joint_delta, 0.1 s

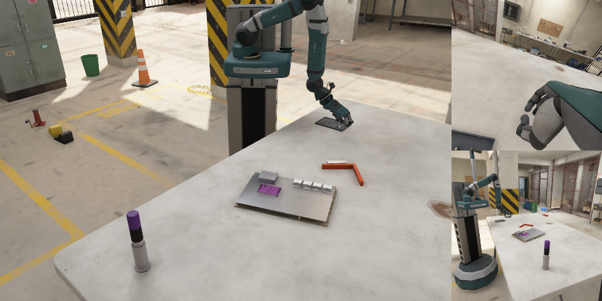R joints -69 55 124 -43 35, 200 463 60, -26 29 -92, 74 67 0, 2, tips 18 35 106, 19 59 108, 6 43 74. Torso joints 716. Base. Camera 1862 260 815, -86 -18 -48, -19 98 -4

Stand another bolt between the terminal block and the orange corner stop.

R468515505482493501t500500500i500500500m500500500 B500500500
